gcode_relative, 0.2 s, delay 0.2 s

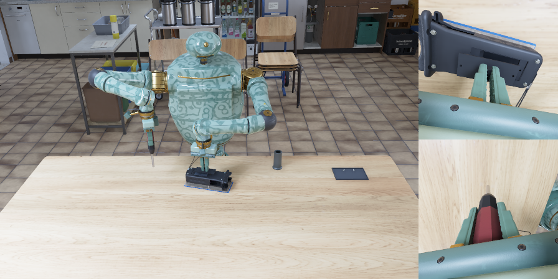R 440 -239 218, 0 0 -100, -97 -24 0, 30. L 468 2 84, 0 0 -100, -25 -97 0, 7. Base. Camera 1993 103 1078, -87 -4 -48, -3 100 -4

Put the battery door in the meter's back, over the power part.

T1 G91 G1 X0.0 Y0.0 Z0.0 A0.0 B0.0 C0.0 S0.0
T2 G91 G1 X1.7 Y-6.7 Z-0.8 A0.0 B0.0 C-0.5 S0.1
